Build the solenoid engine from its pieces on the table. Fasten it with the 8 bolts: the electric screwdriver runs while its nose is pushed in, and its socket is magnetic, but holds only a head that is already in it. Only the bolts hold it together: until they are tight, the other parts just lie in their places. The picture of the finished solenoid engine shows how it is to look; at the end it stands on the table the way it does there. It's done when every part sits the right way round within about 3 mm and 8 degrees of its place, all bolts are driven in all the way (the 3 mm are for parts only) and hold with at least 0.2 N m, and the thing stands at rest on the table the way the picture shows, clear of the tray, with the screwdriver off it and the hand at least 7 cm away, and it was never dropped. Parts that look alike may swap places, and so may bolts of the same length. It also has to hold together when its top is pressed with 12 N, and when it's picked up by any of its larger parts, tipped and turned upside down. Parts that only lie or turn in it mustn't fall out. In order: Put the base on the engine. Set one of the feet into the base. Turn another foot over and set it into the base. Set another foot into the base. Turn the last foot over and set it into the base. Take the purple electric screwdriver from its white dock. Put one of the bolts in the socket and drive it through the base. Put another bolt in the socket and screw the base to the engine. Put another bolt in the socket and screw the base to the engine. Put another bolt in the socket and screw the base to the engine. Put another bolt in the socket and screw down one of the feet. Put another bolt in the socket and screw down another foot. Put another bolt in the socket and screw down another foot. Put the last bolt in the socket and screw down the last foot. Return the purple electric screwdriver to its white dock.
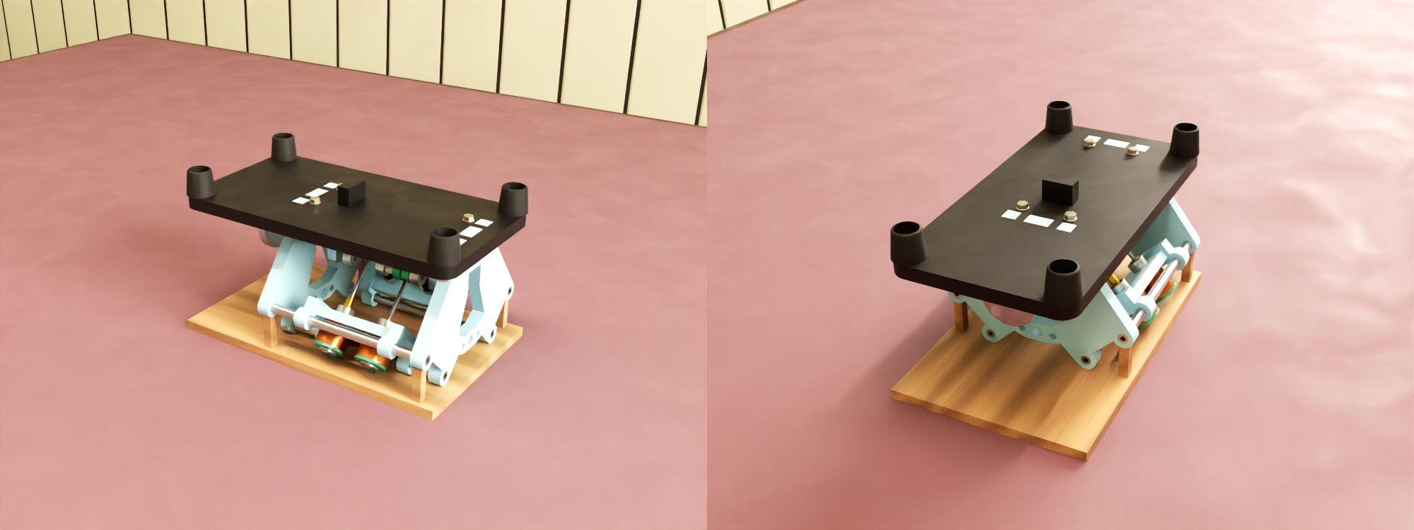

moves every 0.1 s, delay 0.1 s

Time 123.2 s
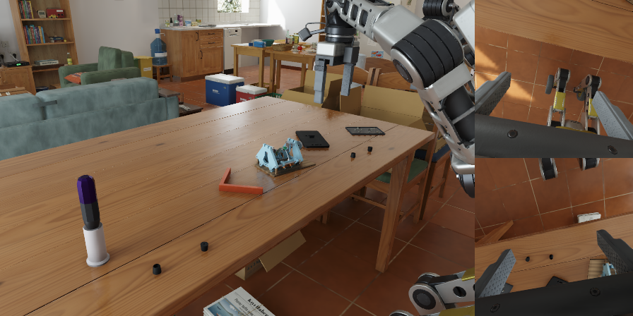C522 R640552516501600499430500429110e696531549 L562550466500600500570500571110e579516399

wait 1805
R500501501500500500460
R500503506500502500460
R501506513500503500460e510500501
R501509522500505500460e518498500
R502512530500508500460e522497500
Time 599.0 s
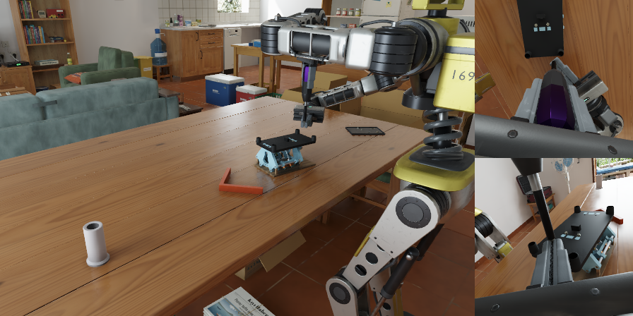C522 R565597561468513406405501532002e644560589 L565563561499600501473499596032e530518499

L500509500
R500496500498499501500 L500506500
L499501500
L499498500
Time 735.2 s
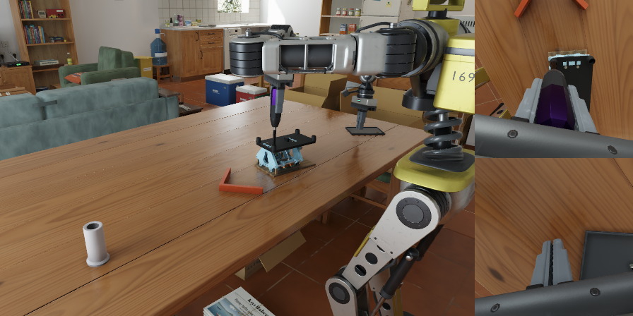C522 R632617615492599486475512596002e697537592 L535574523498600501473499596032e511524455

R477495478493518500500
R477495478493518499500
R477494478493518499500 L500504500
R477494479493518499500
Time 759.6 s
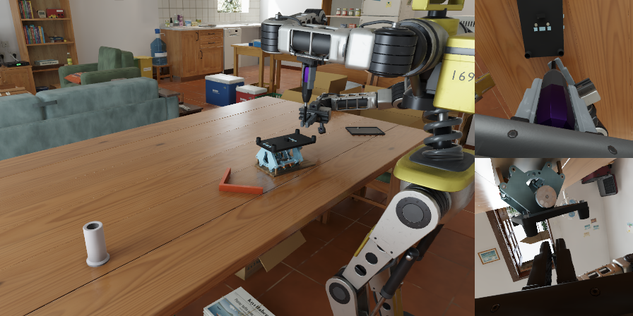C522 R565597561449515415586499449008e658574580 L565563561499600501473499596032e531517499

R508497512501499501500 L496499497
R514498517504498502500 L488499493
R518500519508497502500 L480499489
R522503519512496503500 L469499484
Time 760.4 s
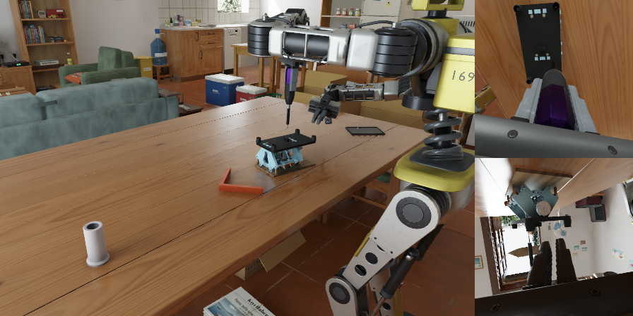C522 R579598574455531417589516458008e666567586 L546563552499600501473499596032e521517485

R527507519516492505500 L457500478
R527507518516491504500 L465503482
R527507518516490504500 L473506486
R527507519515489503500 L483509492
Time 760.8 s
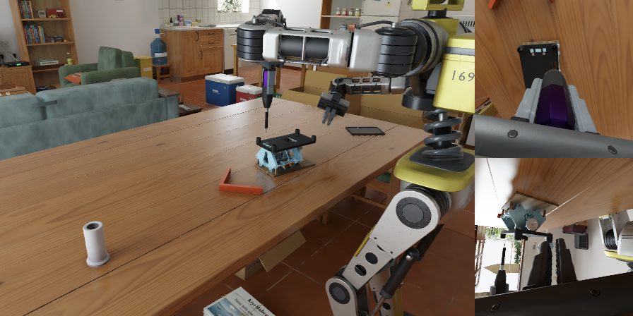C522 R591601582462549421592531475008e673562589 L528564542499600501473499596032e515519472

R528508519515489503500 L492510496
R529508519515488503500 L498508499
R529507520514487502500 L500505500
R529506520514487502500 L500503500
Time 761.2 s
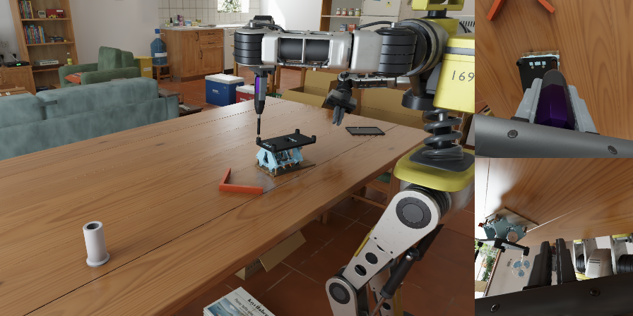C522 R604605590472565429592538499008e678557591 L523568540499600500473499596032e514521469

R529507520513486502500
R529507520513486501500
R529507520512485500500
R529507520512485500500
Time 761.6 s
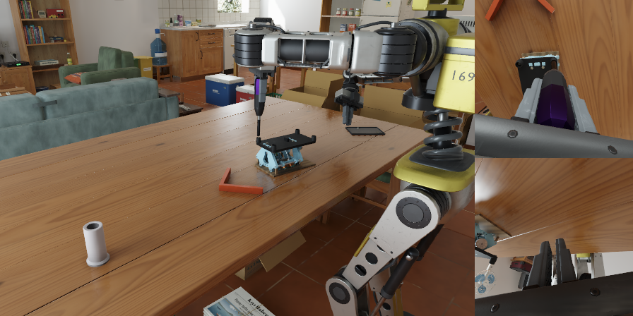C522 R616607599484578439589538526008e683552592 L523570540498600501473499596032e514521469

R529507520512485500500
R529506520511484499500
R529506520510483498500
R529506520509483498500
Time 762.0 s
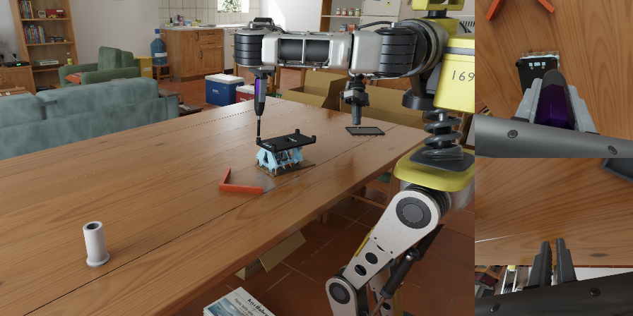C522 R629610608497587451580531552008e687548593 L523570540498600501473499596032e514521469

R528506519509483497500
R529505520509483497500
R529505521508483496500
R530506521507483495500
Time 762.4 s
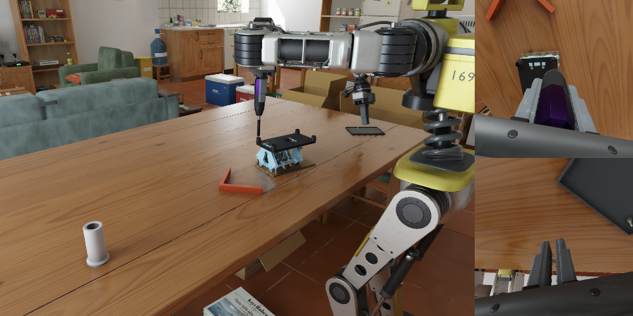C522 R641613617512593465564520574008e690545593 L523570540498600501473499596032e514521469

R529506521506483495500
R529505521506483495500
R528505520505483494500
R523508516504486495500
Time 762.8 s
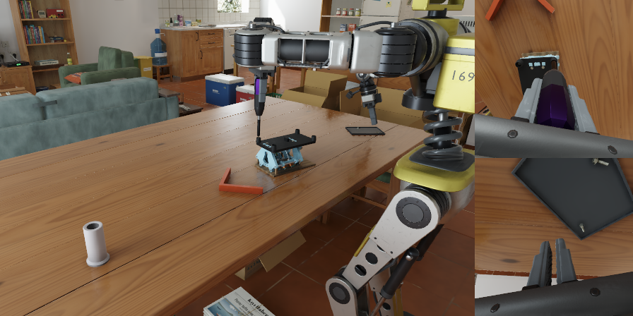C522 R654615626526594479543508590008e692543592 L523570540498600501473499596032e514521469

R518511513504489496500
R512513508503493497500
R506514504
R502512501500499500500
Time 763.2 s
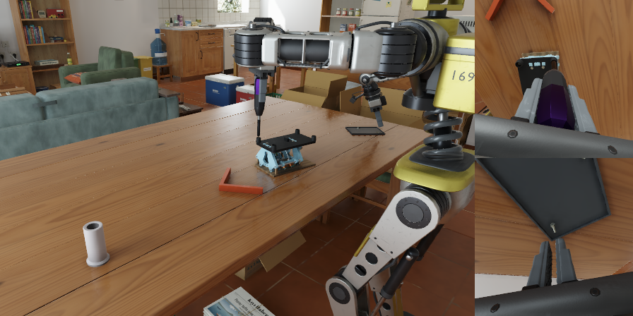C522 R663620632535593489528501596008e693543592 L523570540498600501473499596032e514521469

R500507499
R500503499
R500501500
hold
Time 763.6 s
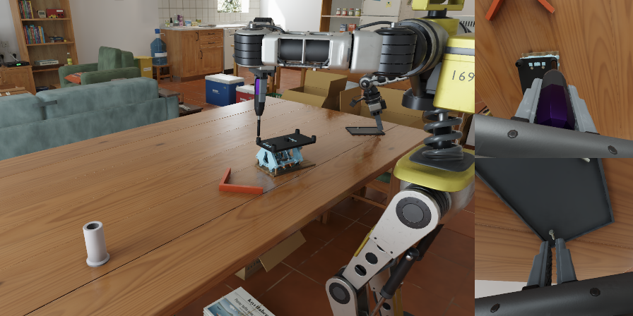C522 R663623632535593489527501596008e692545592 L523570540498600501473499596032e514521469

hold
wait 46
R500502500 L501500501
R500505500500500500503 L502502501
R501506500500500500503 L502503501
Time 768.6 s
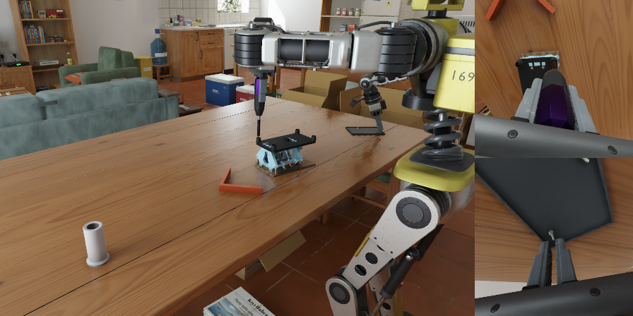C522 R663623632535593489527501596008e692545592 L523570540498600501473499596032e514521469

R501505500500500500496 L501502500
L500501500
hold
R499500501
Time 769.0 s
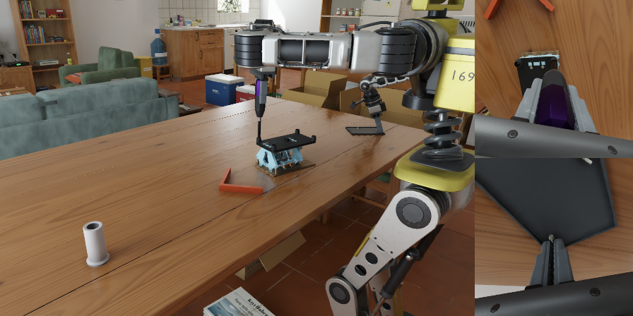C522 R663626632535593489527501596004e691546592 L524571540498600501473499596032e514522469

R498501501
R497502501
R496503501501500502500
R495503501502500507500
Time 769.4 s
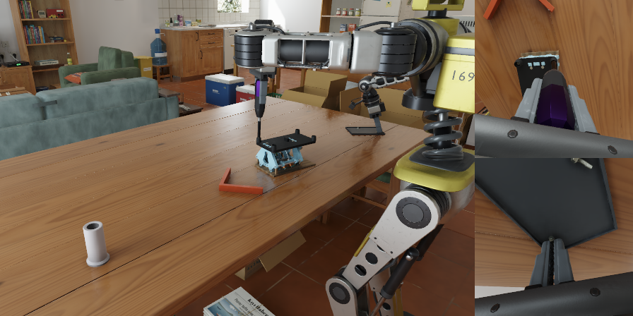C522 R662626632535593489527501596004e690546592 L524571540498600501473499596032e514522469

R495502501504500513500
R496502501505500517500
R497502500504500518500
R498502500504500516500
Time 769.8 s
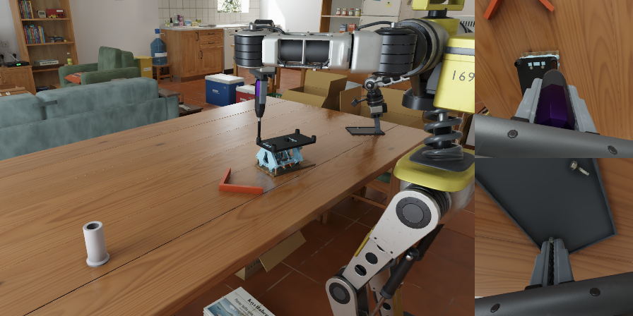C522 R661627633519598495527500596004e697543590 L524571540498600501473499596032e514522469

R499502500504500513500
R500502500502500508500
R501502500
R501502500
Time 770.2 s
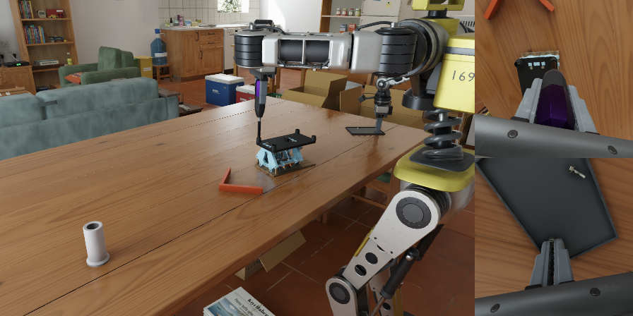C522 R660627633500600500527500596004e703537588 L524571540498600501473499596032e514522469

R501502500500500500495
hold
hold
hold
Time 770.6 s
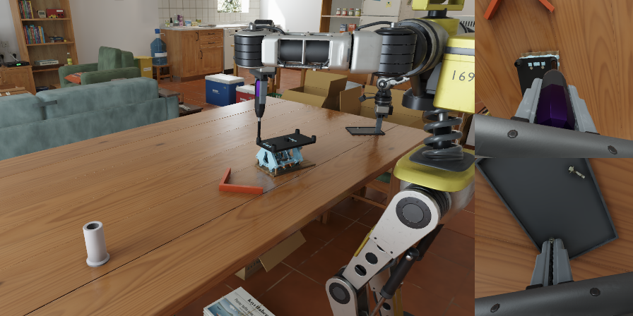C522 R660627633499600500527500596002e704536588 L524571540498600501473499596032e514522469

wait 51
L500500500
L500501500
L500501500
L500501500
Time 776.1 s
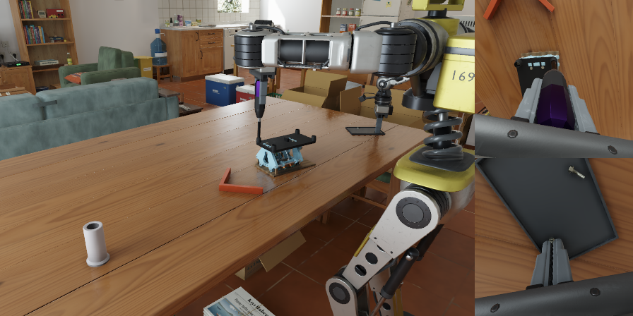C522 R660627633499600500527500596002e704536588 L524571540498600501473499596032e514522469

L500502500
hold
L499500502
L499499501
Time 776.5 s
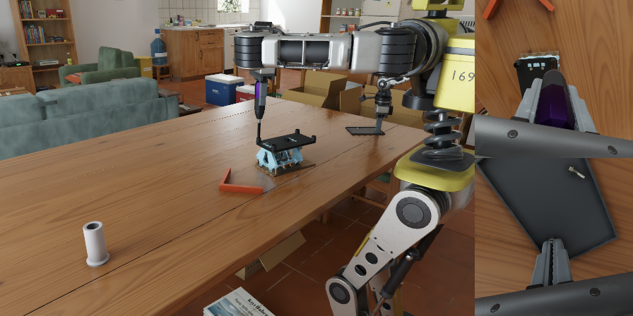C522 R660627633499600500527500596002e704536588 L524572540498600501473499596032e514522469

L500500499
L501500498
L502500501
L501500502
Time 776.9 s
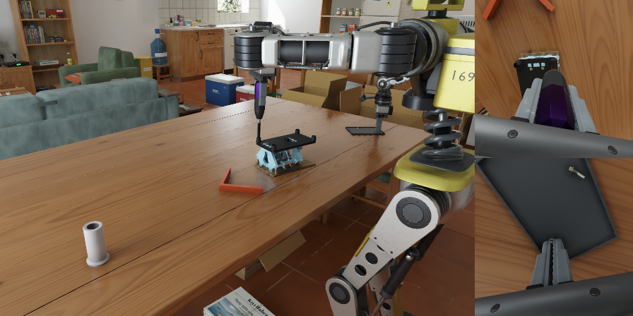C522 R660627633499600500527500596002e704536588 L523572540499600501473499596032e513522469

L499500501
L498500500
L499501500
L501501500
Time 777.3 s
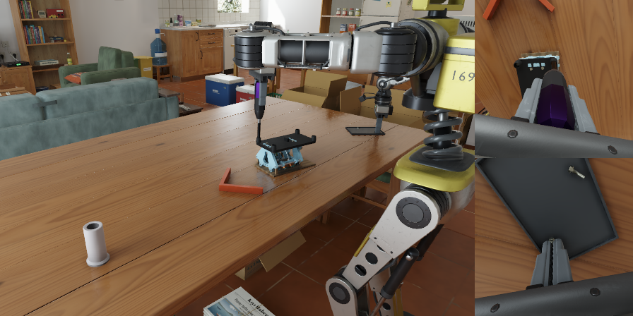C522 R660627633499600500527500596002e704536588 L523572540499600500473499596032e514522469

hold
hold
hold
hold
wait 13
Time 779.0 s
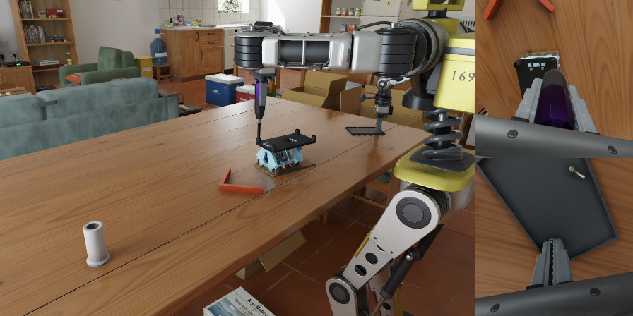C522 R660627633499600500527500596002e704536588 L524572540498600501473499596032e514522469

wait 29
R501499500 L500503500
R500494499 L500505500
R494487496499498501500 L500505500
R487483491498496502500 L500505500
R476482484496494503500
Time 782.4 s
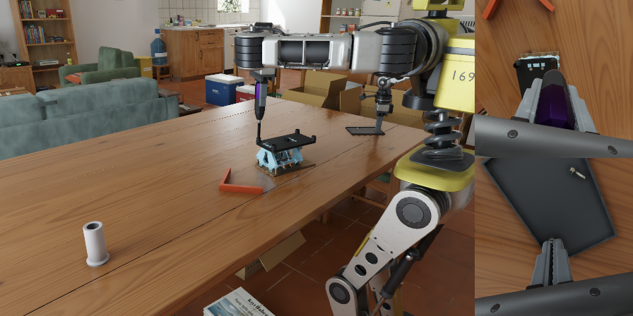C522 R659624632498600499525501597002e704535587 L524573540498600501473499596032e514523469

R467482478495492505500
R460483473494490506500 L500504500
R457484470494489507500
R455485470494488507500 L499504500
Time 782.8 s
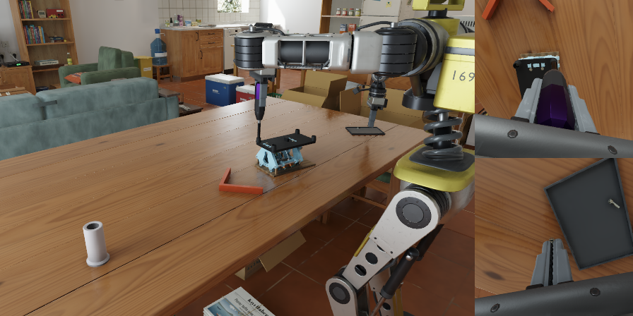C522 R646617623492599492514509599002e704534588 L524573540498600501473499596032e514523469

R455486470494488508500
R455487470495489508500 L500504500
R456487470495489508500 L500504500
R456487471495489509500
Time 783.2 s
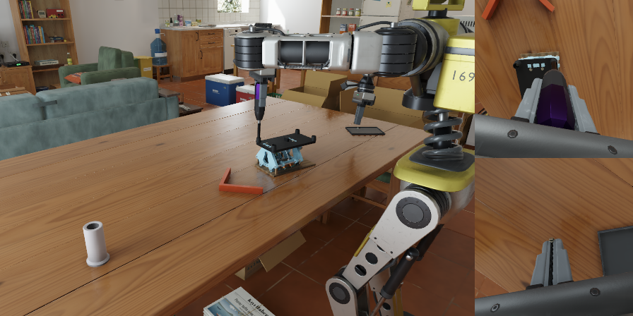C522 R626610610483597482495517598002e699539590 L524573540498600501473499596032e514523469

R456489470495489509500
R456490470496490509500 L500504500
R455490469496490510500
R454490469496489510500
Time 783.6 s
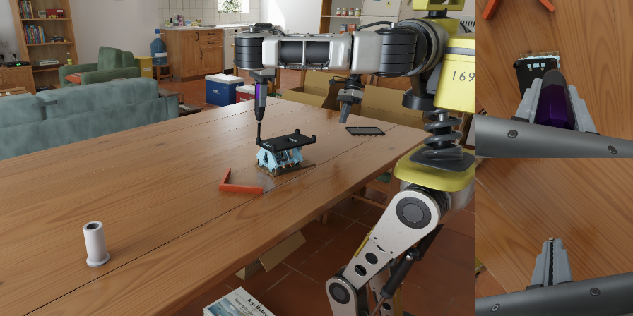C522 R607605597474592472476522595002e690547592 L524574540498600501473499596032e514523469

R454491469497489510500
R454492469497490511500 L500504500
R454492469497490512500
R455493468497490512500
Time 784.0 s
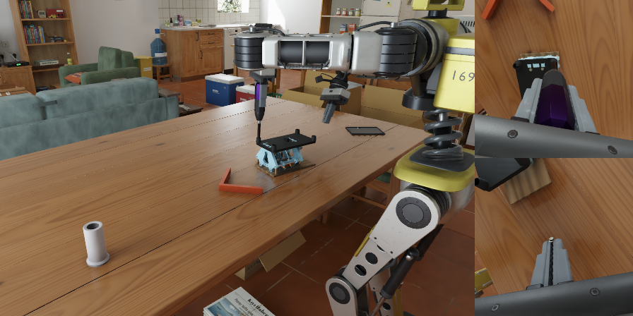C522 R587601583466586462457521588002e677555592 L524574540498600501473499596032e514523469

R455494468497490512500 L500504500
R454495468498491512500
R453495469498491512500
R453495470498491512500
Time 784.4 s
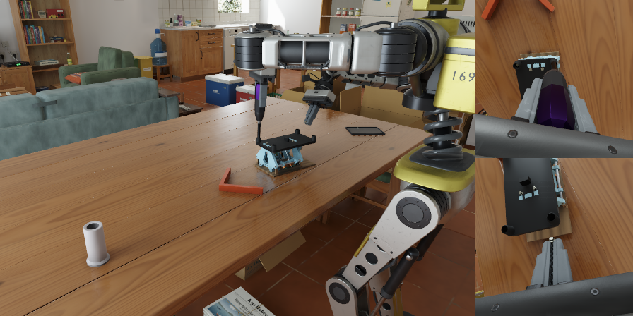C522 R567598569457577453441516579002e662562590 L524574540498600501473499596032e514523469

R454496470499492512500 L500504500
R457499471499493512500
R462501474499494511500
R470506479499496507500 L500504500
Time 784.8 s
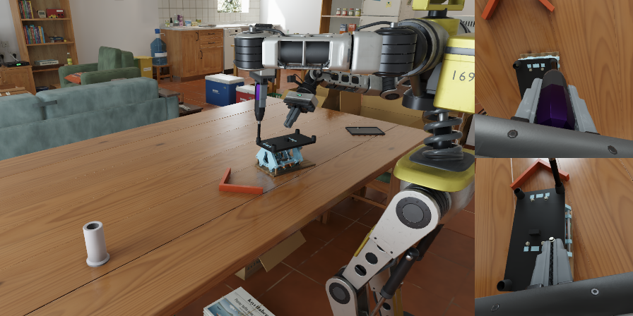C522 R547597555451568445429506571002e646567584 L524574540498600501473499596032e514523469

R479510483500498504500
R487511489500499502500
R494510494 L500504500
R497507498
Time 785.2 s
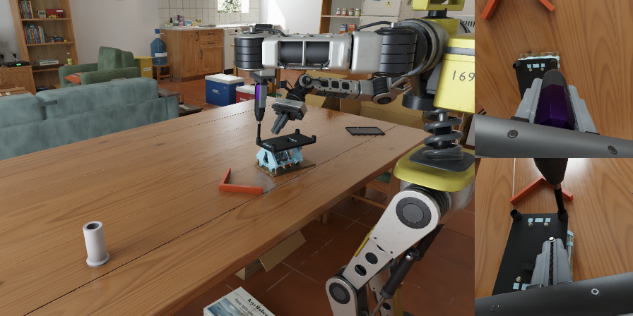C522 R537600548448564443426501567002e637569579 L524574540498600501473499596032e514523469

R499504500
hold
hold
hold
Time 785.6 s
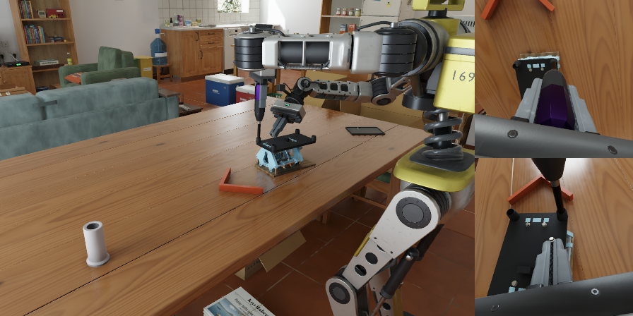C522 R536602547448564443426501567002e637570578 L524574540498600501473499596032e514523469

hold
hold
L500504500
hold
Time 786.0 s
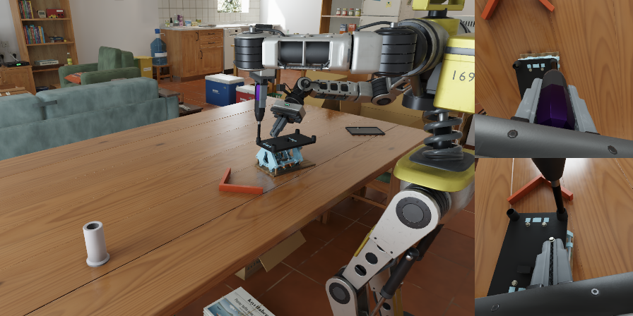C522 R536602547448564443426501567002e637570578 L524574540498600501473499596032e514523469

hold
hold
hold
hold
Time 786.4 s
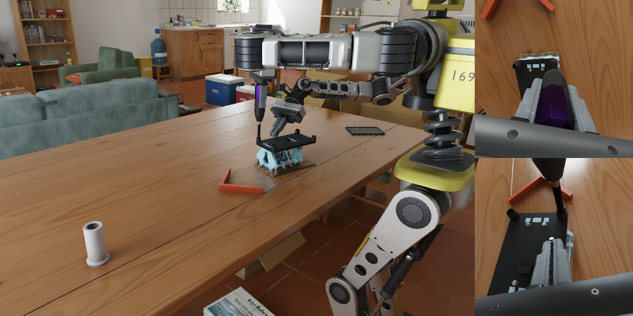C522 R536602547448564443426501567002e637570578 L524574540498600501473499596032e514523469

hold
L500504500
hold
hold
